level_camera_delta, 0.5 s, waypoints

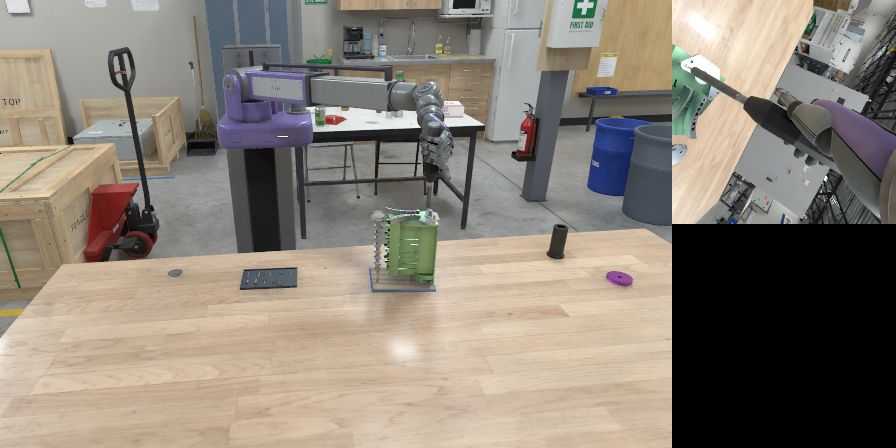R 191 329 1043, -65 42 -64, 74 16 -65, 0, tips 66 96 79, 21 46 90, 5 37 84, -11 33 79, -28 41 75. Base. Camera 659, -1 42 91, 100 1 0

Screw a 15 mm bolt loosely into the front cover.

R499492501501500500500t499499501i500498496m500499494r500500497l500500499 B500500500
